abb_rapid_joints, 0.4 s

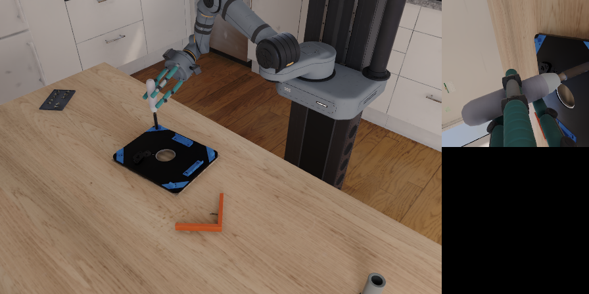R joints 15 81 63 96 40 96 -129, 446 -375 922, 94 17 -29, -16 -54 -83, 45. Torso joints 738. Base. Camera 1122 573 1651, -56 -52 -64, -68 73 0
MoveAbsJ [15.2,81.3,63.1,96.1,39.7,95.6,-128.5], vmax, fine, tool0;
g_MoveTo 44.6;
Set_torso [738.4];
Set_base [0.0,0.0,0.0];

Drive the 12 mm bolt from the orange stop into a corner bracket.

MoveAbsJ [15.4,81.1,64.3,95.5,39.9,95.2,-129.0], vmax, fine, tool0;
g_MoveTo 30.3;
